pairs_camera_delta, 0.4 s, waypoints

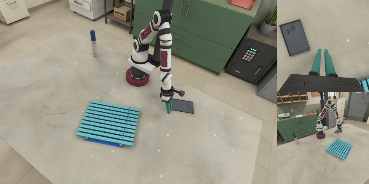R 186 111 1041, 19 76 62, -52 61 -60, 11. Camera 902, 9 -65 -75

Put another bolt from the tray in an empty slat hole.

position x=+123 y=-48 z=+60 rotation rx=-14.2 ry=+16.9 rz=-16.9
